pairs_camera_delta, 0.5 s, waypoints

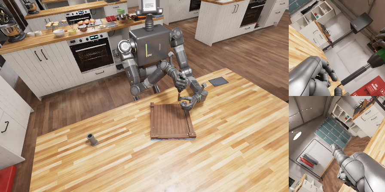R 262 -76 748, 86 32 -39, -50 62 -61, 0, tips 65 95 80, 22 43 72, 5 42 72, -11 40 72, -29 45 75. L 220 37 898, -100 -7 -5, 0 -63 78, 5, tips 18 -33 106, 18 -62 108, 6 -44 73, -10 -41 63, -21 -39 58. Base. Camera 850, -7 -72 -69

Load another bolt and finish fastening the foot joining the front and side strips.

R: position x=+16 y=+30 z=-13 rotation rx=-0.1 ry=-0.7 rz=+0.0 thumb thumb_x=-2 thumb_y=+0 thumb_z=+0 index index_x=+0 index_y=+0 index_z=-3 middle middle_x=+0 middle_y=+1 middle_z=-3 ring ring_x=+0 ring_y=+0 ring_z=-3 little little_x=+0 little_y=+0 little_z=-1 | L: position x=+40 y=+17 z=+10 rotation rx=+7.7 ry=+7.5 rz=-8.6 grip=+1 thumb thumb_x=+0 thumb_y=+0 thumb_z=+0 index index_x=+0 index_y=+0 index_z=+0 middle middle_x=+0 middle_y=+0 middle_z=+0 ring ring_x=+0 ring_y=+1 ring_z=+2 little little_x=+0 little_y=+0 little_z=+0 | base forward=+0 left=+0 turn_left=+0.0
